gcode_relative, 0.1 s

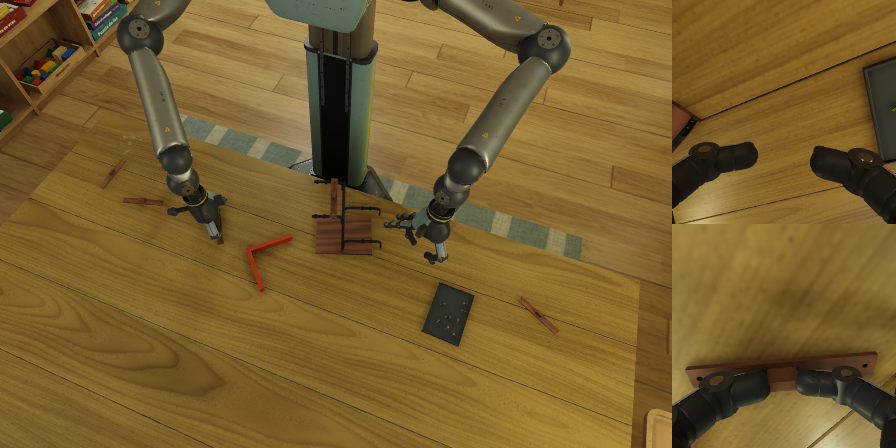R 562 -113 6, -12 13 -98, -83 -56 3, 13, tips 0 -17 128, 23 95 136, 0 14 129, -23 86 142. L 489 446 103, 14 -11 -98, 50 87 -3, 31, tips 0 25 129, 23 -103 129, 0 -24 131, -23 -102 129. Base. Camera 1106 456 1143, -50 -19 -85, -36 93 0

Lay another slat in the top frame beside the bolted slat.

T1 G91 G1 X-0.5 Y2.5 Z7.1 A-0.1 B0.0 C-0.2 S0.0
T1 M100 (index) 0.0 -1.8 0.9
T2 G91 G1 X0.0 Y0.0 Z0.0 A0.0 B0.0 C0.0 S31.7
